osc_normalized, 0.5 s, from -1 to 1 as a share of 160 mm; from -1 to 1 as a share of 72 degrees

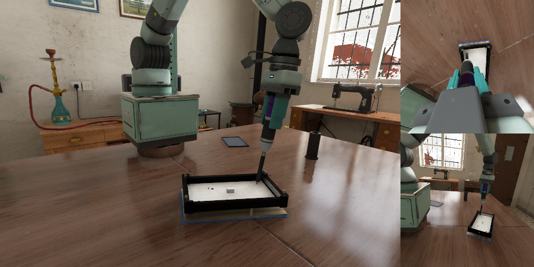R 462 106 200, -6 -10 -99, 93 -37 -2, 32. Camera 793 -322 307, -81 53 -27, 54 84 2

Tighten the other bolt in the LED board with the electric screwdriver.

[0.019, -0.019, 0.000, 0.000, 0.001, -0.175, 0.53]
